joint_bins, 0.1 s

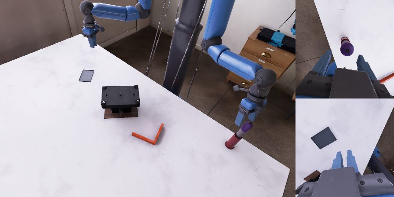R joints 30 -4 106 0 -102 39, 367 -380 183, 0 0 -100, -93 -36 0, 15. L joints 64 0 104 0 -92 0, 257 576 200, 9 19 -98, 90 -44 0, 70. Torso joints 838. Base. Camera 935 495 835, -54 -38 -75, -65 75 9

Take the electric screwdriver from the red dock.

128 128 128 128 128 128 42 128 132 118 128 134 127 190 128 128 128 128
